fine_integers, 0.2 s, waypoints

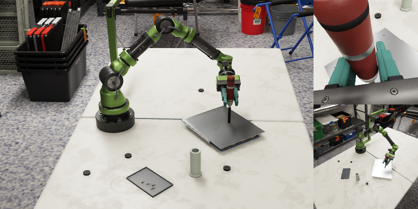R 493 -48 139, 11 -89 -44, -99 -12 0, 34. Camera 422 -1718 1019, -12 87 -47, 99 11 -4
49326,-4796,13870,16485,-14514,10228,3441

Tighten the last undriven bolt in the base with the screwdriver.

49321,-4794,13565,16464,-14541,10263,0
